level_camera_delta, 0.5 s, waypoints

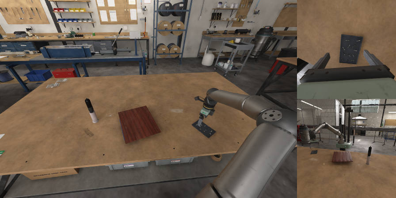R 394 605 563, 0 100 0, 69 0 72, 110. Base. Camera 1456, 0 60 80, 100 0 0

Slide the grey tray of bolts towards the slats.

R528567493500523499500 B500499500
